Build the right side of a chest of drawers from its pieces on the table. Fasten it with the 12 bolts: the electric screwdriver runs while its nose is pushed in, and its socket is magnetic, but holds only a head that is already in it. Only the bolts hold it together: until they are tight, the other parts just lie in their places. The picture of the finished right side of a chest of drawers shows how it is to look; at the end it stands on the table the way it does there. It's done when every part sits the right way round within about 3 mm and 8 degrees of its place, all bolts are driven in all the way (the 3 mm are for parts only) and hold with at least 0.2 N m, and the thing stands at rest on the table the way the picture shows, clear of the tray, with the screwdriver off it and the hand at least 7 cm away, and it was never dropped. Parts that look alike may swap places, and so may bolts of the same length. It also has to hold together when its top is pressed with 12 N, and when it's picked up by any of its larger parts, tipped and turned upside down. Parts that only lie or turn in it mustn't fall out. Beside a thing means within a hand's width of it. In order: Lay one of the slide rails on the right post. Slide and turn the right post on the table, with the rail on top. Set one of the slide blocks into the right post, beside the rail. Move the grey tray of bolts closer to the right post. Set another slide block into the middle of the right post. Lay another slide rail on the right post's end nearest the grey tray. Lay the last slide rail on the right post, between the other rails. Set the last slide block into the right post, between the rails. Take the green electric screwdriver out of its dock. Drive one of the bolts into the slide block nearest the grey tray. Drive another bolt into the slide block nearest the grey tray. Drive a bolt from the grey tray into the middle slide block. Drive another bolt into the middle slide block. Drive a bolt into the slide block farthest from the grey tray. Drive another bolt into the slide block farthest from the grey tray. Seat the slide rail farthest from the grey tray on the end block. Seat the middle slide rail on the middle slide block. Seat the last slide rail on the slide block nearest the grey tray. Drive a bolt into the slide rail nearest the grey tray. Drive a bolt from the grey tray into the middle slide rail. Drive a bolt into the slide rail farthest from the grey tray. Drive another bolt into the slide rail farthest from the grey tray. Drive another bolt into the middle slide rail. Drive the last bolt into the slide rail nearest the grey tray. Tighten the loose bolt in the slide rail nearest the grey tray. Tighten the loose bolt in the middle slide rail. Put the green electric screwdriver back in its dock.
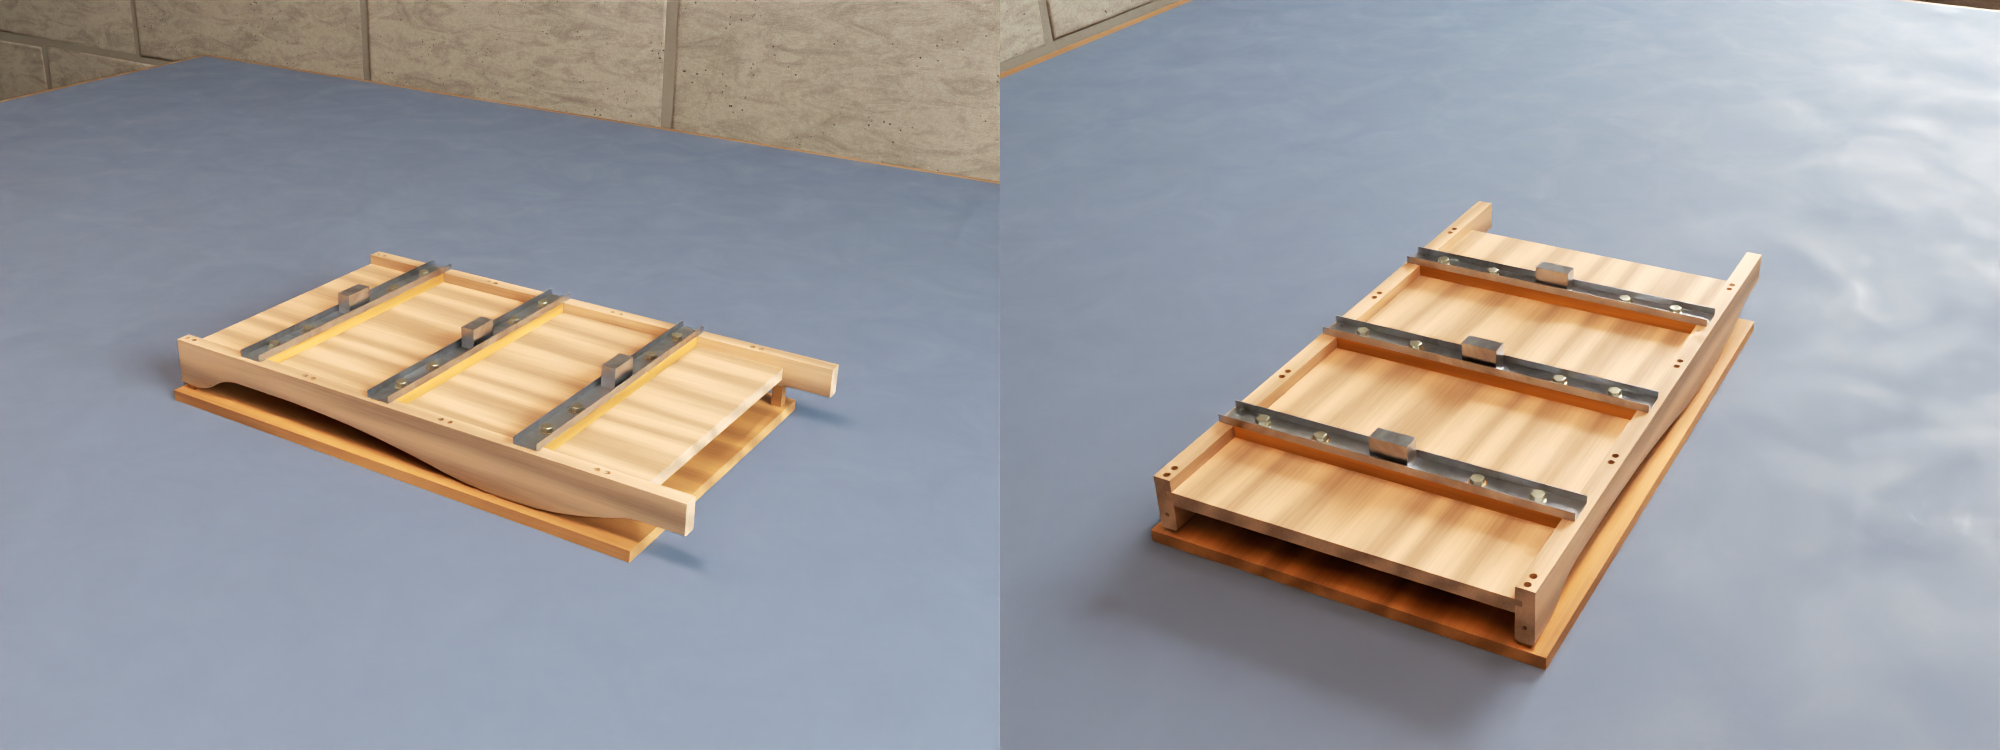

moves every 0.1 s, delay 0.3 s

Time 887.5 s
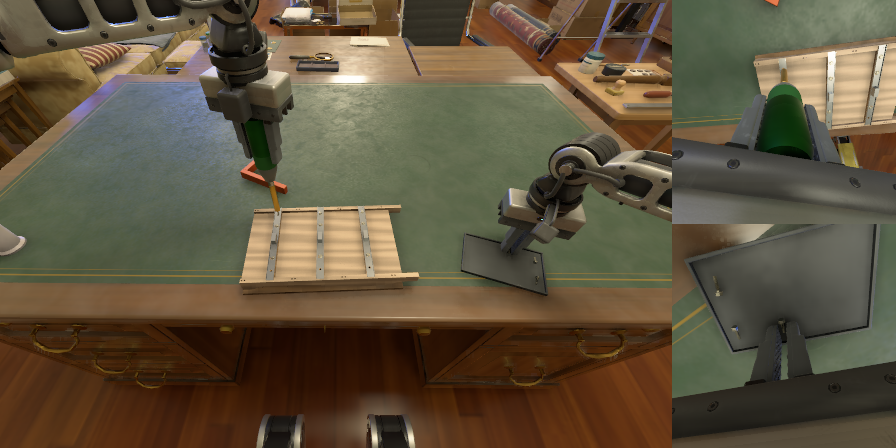C551 R588617330500600500405500532008e622547268 L471573345501600499595499470037e416517298 E500550

L500499499
hold
hold
L500500501
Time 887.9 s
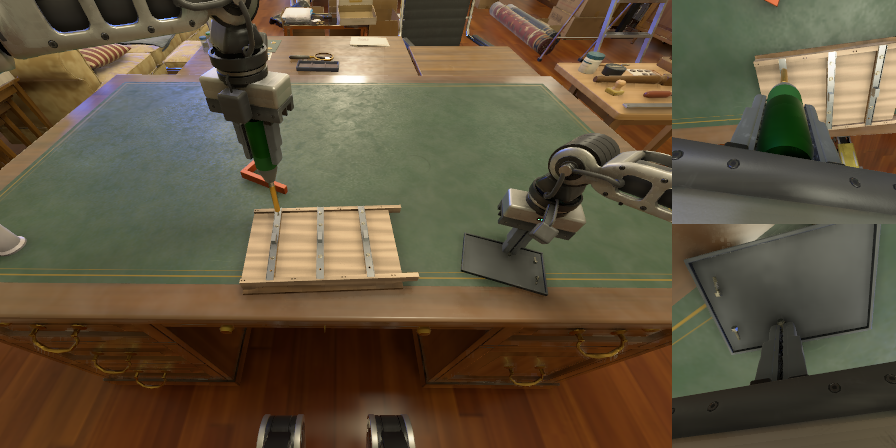C551 R588617330500600500405500532001e622547268 L471573345501600499595499470037e416518299 E500550

L499500501
hold
R499498500 L499500499
R499494500 L500500498
R500490500
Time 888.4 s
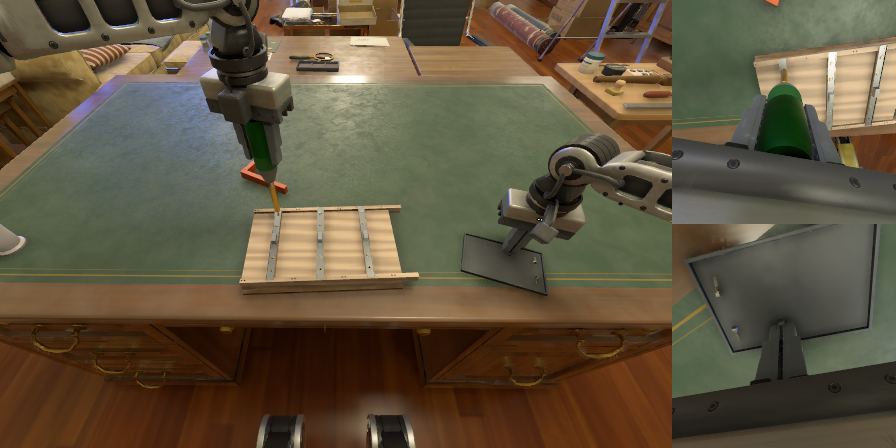C551 R588617330500600500405500532001e622547268 L471573345501600499595499470037e416518299 E500550

R501486501 L500499500
R501486501 L499500500
R500489500
R500494500 L500499500
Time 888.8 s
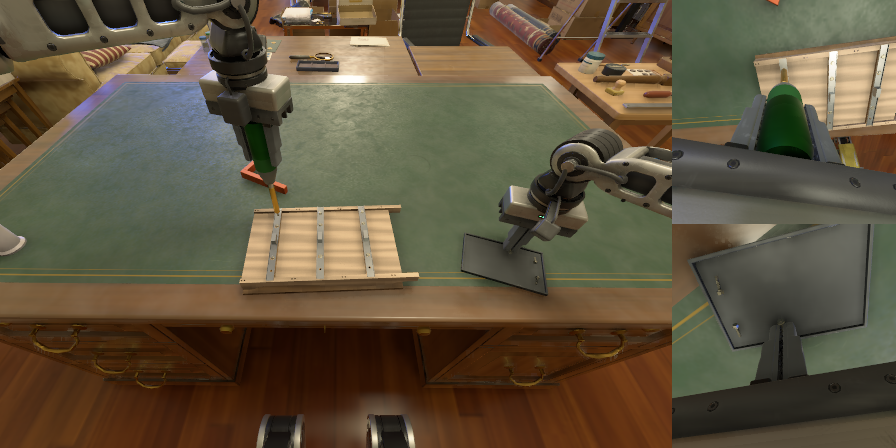C551 R587614330501600500405500532001e622546268 L471574345501600500595499470037e415518298 E500550

R500497500
hold
hold
hold
